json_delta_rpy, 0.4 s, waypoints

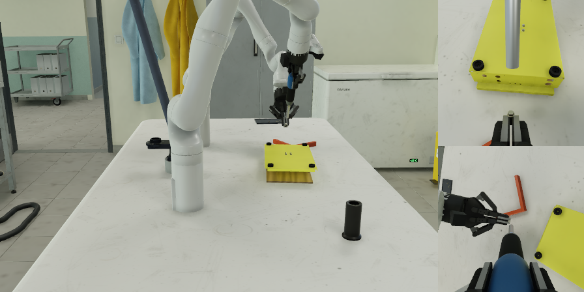R 419 76 1076, 0 57 -82, 25 -80 -55, 37. L 418 243 884, 0 -71 -71, -100 -1 0, 2. Camera 166 -1569 1303, -1 96 -28, 100 1 -1

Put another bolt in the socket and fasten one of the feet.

{"right": {"position": {"x": 1.2, "y": 30.6, "z": -34.1}, "rotation": {"roll": 0.7, "pitch": -1.4, "yaw": 2.0}, "grip": 0.00}, "left": {"position": {"x": -0.3, "y": 0.0, "z": 1.0}, "grip": 0.00}}
